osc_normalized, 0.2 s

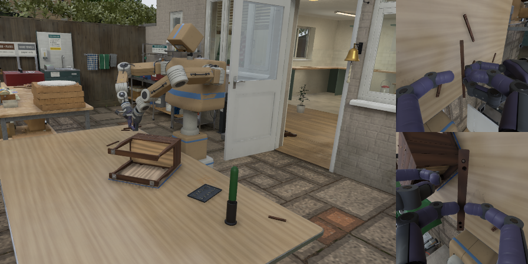R 384 -59 150, -1 71 -70, 0 -70 -71, 6, tips 0 -12 130, 0 11 130. L 414 -37 173, 0 -71 -71, 0 -71 71, 21, tips 0 19 130, 0 -18 130. Base. Camera 1138 1615 654, -57 -77 -28, -81 59 4

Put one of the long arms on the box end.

[0.000, 0.000, 0.000, 0.000, 0.000, 0.000, 1.00, 0.000, 0.000, 0.000, 0.000, 0.000, 0.000, -0.006, -0.037, -0.031, 0.000, 0.000, 0.000, 0.67, 0.000, 0.000, 0.000, 0.000, 0.007, -0.001, 0.000, 0.000, 0.000]
